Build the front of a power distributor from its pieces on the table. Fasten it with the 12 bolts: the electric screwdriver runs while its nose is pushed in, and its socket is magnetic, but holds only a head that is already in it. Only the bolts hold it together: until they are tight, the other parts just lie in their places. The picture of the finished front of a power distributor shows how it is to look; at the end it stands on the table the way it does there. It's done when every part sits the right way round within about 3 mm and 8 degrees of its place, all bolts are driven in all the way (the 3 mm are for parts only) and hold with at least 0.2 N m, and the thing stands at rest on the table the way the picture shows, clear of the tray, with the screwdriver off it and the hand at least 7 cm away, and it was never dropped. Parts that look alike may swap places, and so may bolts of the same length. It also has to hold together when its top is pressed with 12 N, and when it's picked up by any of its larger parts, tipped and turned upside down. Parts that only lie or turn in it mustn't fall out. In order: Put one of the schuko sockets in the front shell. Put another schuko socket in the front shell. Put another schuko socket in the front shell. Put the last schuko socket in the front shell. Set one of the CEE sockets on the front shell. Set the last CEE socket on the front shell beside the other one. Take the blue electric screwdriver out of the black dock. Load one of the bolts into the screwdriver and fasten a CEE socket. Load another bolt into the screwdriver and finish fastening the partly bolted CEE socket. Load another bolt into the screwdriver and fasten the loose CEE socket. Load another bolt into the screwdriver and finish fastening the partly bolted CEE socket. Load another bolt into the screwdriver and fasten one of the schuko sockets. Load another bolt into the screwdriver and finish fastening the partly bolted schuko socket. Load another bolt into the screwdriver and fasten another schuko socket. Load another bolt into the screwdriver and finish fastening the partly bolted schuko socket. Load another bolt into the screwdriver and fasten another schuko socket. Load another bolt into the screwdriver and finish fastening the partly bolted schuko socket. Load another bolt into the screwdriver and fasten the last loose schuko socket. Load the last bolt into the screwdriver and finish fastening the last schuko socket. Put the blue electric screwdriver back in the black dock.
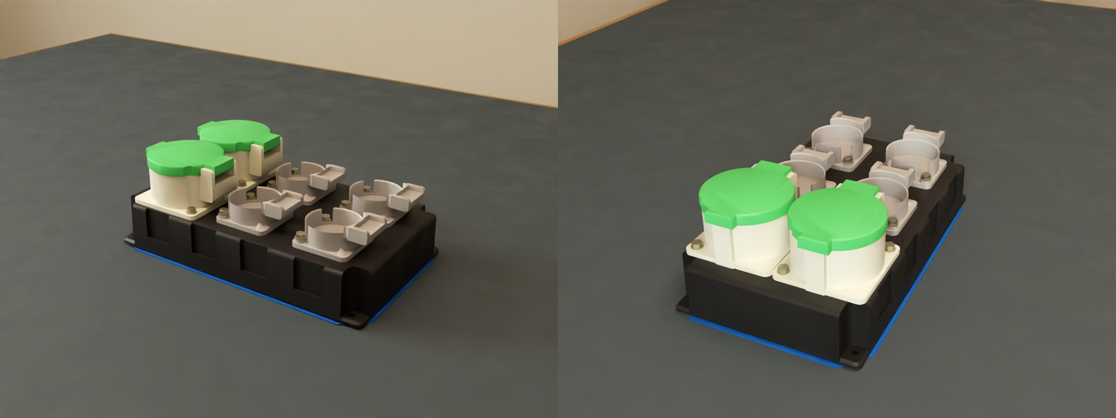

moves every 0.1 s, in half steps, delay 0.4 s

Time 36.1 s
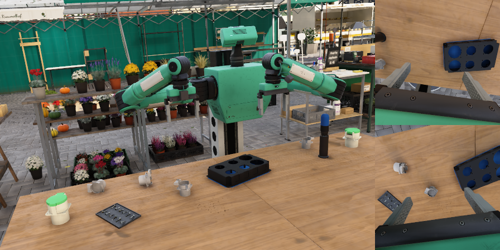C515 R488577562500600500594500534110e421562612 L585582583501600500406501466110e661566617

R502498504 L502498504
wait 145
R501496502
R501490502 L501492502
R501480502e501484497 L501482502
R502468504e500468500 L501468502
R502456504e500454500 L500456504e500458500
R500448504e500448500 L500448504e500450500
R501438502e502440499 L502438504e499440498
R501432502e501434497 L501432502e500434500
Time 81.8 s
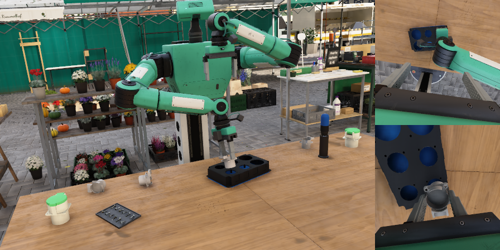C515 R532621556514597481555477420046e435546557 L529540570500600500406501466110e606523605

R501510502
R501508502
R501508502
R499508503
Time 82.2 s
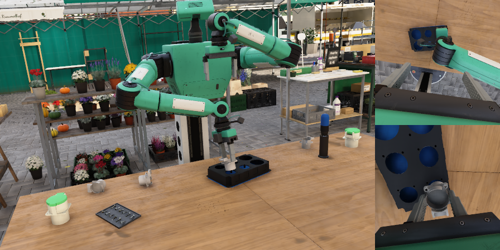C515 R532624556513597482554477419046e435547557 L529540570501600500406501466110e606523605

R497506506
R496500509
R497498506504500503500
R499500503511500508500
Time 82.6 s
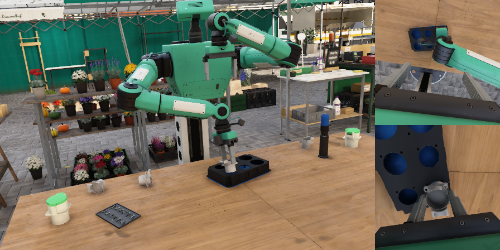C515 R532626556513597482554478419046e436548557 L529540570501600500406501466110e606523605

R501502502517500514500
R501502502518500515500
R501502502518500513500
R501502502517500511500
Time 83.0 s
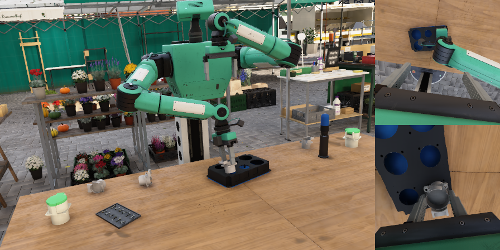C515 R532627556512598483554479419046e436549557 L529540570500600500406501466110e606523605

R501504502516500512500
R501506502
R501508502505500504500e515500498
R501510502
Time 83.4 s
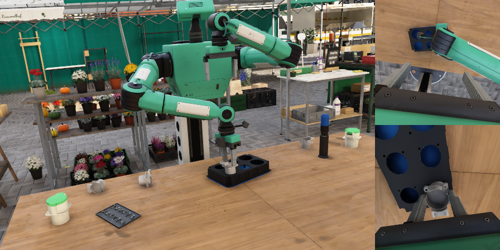C515 R533627555504600495556494417046e440549557 L529540570500600500406501466110e606523605

R500510500
R501510502
R499510503
R499510503
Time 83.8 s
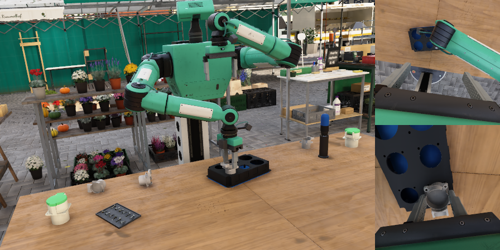C515 R533629554500600500556501417046e444549557 L529540570500600500406501466110e606523605

R499510503
R501508502
R501508502
R501510502
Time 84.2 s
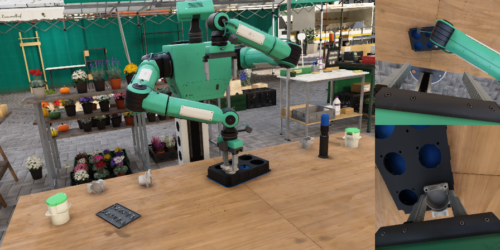C515 R533632554499600501556501417046e444550557 L529539570500600500406501466110e605523605

R499510503
R499510503
hold
hold
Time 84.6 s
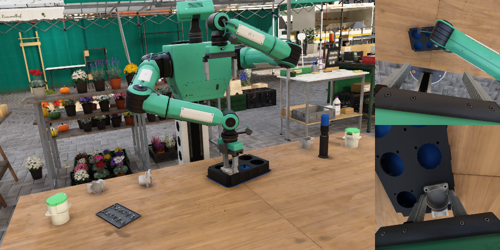C515 R533634554499600501556501417046e445551557 L529540570500600500406501466110e605523605

R501498502
hold
hold
hold
hold
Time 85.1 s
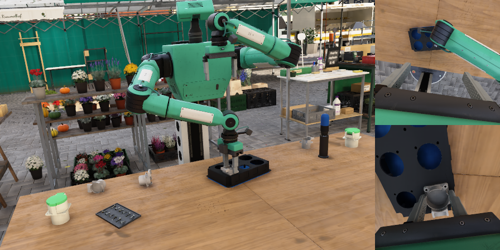C515 R533634554499600501556501417046e445551557 L529540570501600500406501466110e605523605

hold
hold
hold
hold
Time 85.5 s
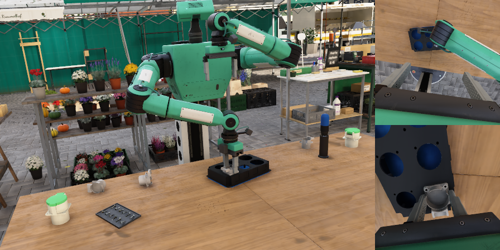C515 R533634554499600501556501417046e445551557 L529539570500600500406501466110e605523605

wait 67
R499500503500500500515
R499500503500500500507
R499498503
R500484500
R500470500
R496456502
R489452506501502502518
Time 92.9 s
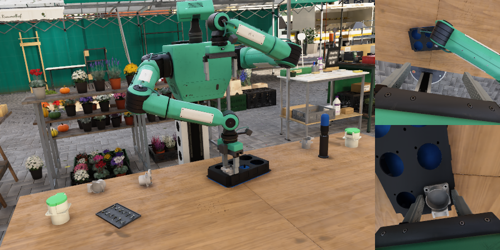C515 R533634554499600501556501417052e445551557 L529540570500600500406501466110e605523605

R460456506499506507500
R427466508500512512500
R402478509500518516500
R392484507497522520500
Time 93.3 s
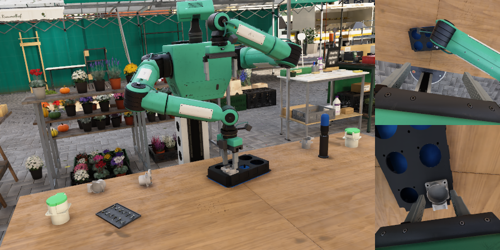C515 R533628554499600501556501417054e444549557 L529540570500600500406501466110e605523605

R390490508495522521500
R390492508495524521500
R392490507495526523500e443480513
R390488508493526524500
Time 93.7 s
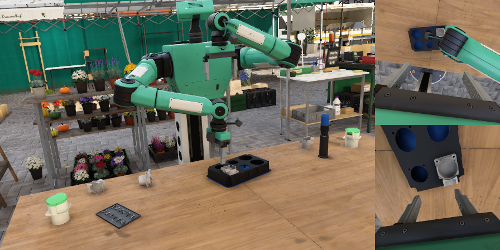C515 R517621555491600501547505412071e434544557 L529540570500600500406501466110e606523605

R393488509493524524500
R391490510492524523500
R393488509489524522500
R393490509489522522500
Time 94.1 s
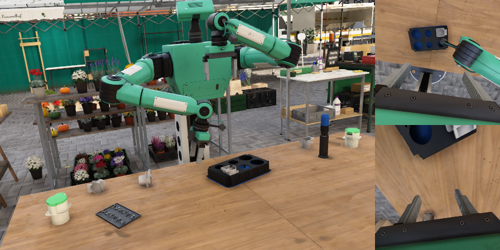C515 R494620556476597500530507405071e420540559 L529539570501600500406501466110e606523605

R396494507492518518500
R404502508493514516500e444490531
R435516506494508510500
R473530506
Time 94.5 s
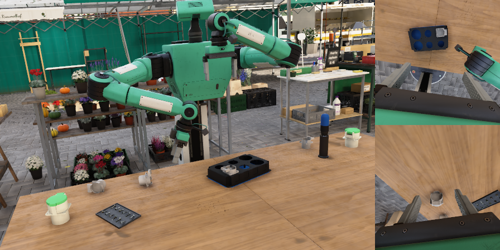C515 R471618558461592499512504401071e407537564 L529540570501600500406501466110e606523605

R496526502
hold
hold
hold
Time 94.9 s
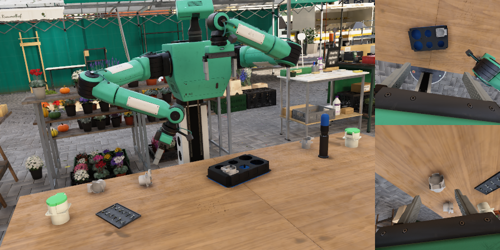C515 R455620559453588498504500400071e396535570 L529539570501600500406501466110e606522605

hold
hold
hold
hold
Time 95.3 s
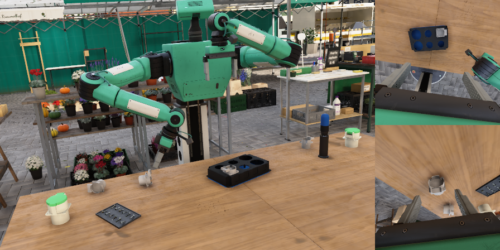C515 R455622559453588498504500400071e396537570 L529540570500600500406501466110e606522605

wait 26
R499500503
R496512505500502500500
R489526504
R480546504
R475560505
R473562506
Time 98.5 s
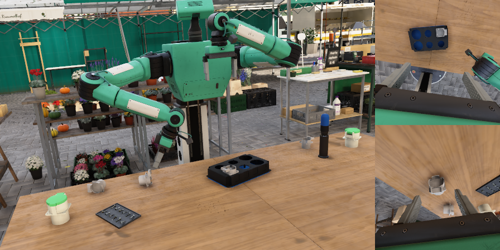C515 R455623559453588498504500400071e396537570 L529540570501600500406501466110e606522605

R474552503
R478538501
R485526502
R494512501
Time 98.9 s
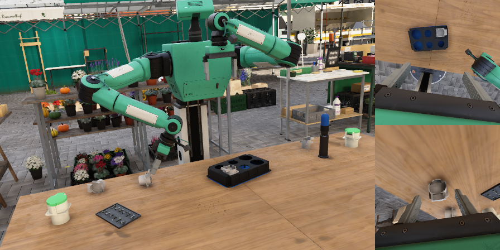C515 R451632559453588499503500400071e395541571 L529540570501600500406501466110e606522605

hold
hold
R501496502501500502500
hold
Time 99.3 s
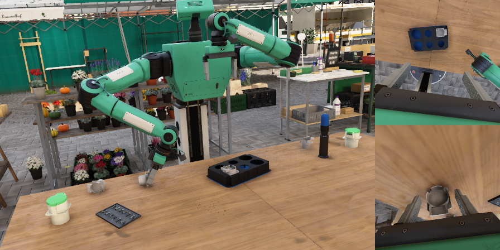C515 R446641559453588499503500400071e394544573 L529539570501600500406501466110e606522605

R501498502
hold
hold
R502498504498500501460
R502498504500500500460
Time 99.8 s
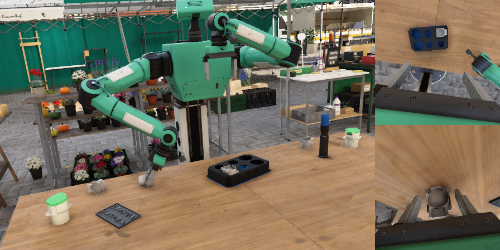C515 R446641559452588499503501400071e394545573 L529540570501600500406501466110e606522605

R501498502500500500460
R499498503500500500460
R499498503500500500490
R499498503500500500490
R501498502500500500490
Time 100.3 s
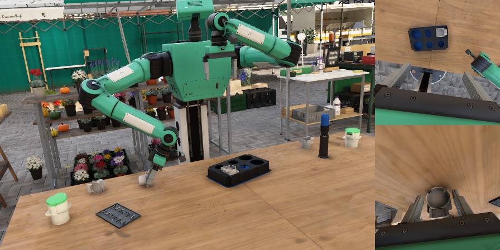C515 R446642559452588499503501400050e394545573 L529540570501600500406501466110e606522605

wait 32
R501486502
R501470502
R504456503
R506448503499500498500e492474502
R532448508507496487500
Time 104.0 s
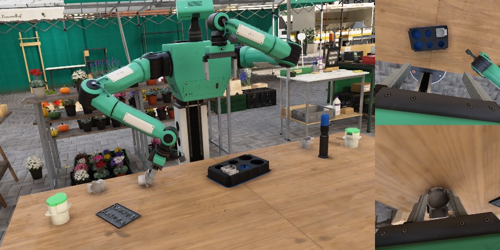C515 R446642559452588499503501400046e394545573 L529540570501600500406501466110e606522605

R564454513517488472500
R596464516524482457500
R611474519527478446500
R615480521525474438500
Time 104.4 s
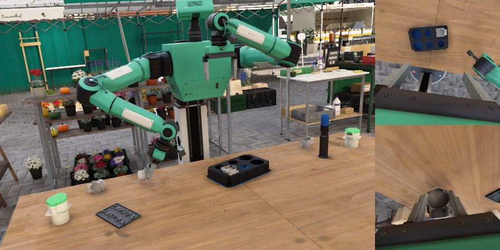C515 R446634559453588499503500400046e392541574 L529539570501600500406501466110e606522605

R613480522522472433500
R609478520520474432500e490512508
R608478518517474431500
R610476517510476428500
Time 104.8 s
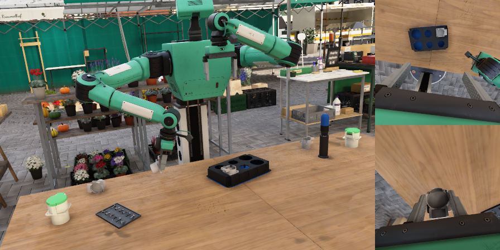C515 R463627562478597509517513402046e391539574 L529540570501600500406501466110e606522605

R609474520506478428500
R611472519501480428500
R615470518500480429500
R607480516498486439500e530560497
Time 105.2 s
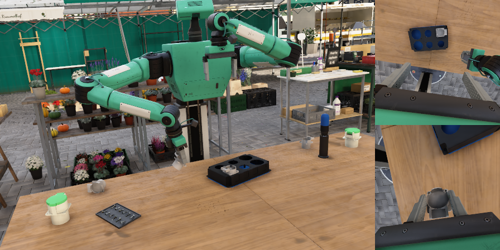C515 R486623566521595524542513410046e389542575 L529540570501600500406501466110e606522605

R596496516498492451500
R565514510497496470500
R529530507497498486500
R506524503
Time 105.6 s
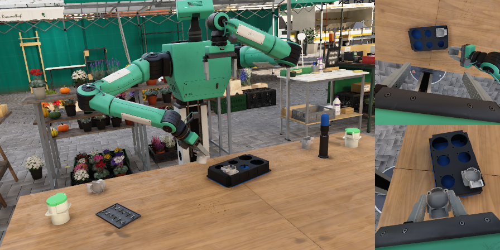C515 R509617569560573533557490418046e391551577 L529539570501600500406501466110e606522605

R500512504
hold
hold
hold
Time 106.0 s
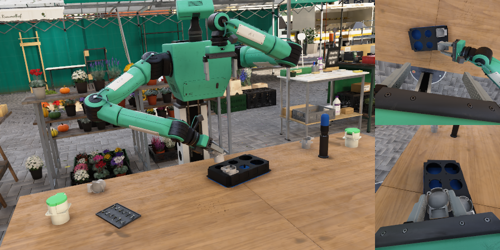C515 R523619571574558535556475421046e396561577 L529540570500600500406501466110e606522605

hold
hold
hold
hold
hold
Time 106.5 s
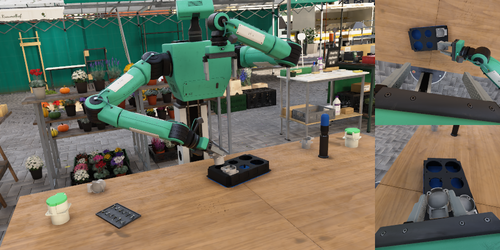C515 R523621571574557535556475421046e396562577 L529540570501600500406501466110e606522605

hold
R501500502
R501504502
R502508504
R504510503
R504510503498500501500
R501510502
R499510503
R498506505
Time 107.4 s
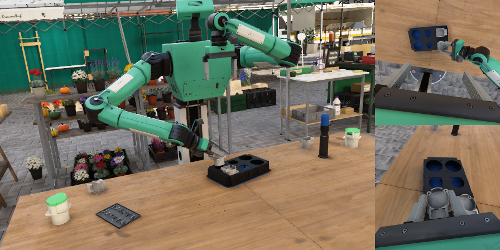C515 R523623571574557535556475421046e397563577 L529540570501600500406501466110e606522605

R496502509
R496500509503500501500
R499500503510500506500
R503500501516498512500
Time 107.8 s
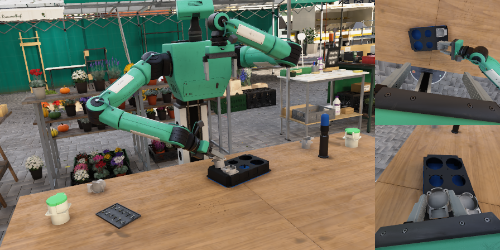C515 R523625571574558534556475421046e397564577 L529540570501600500406501466110e606522605

R503502501519498514500
R504502500519500514500e528494480
R503504501518500513500
R503504501516500512500
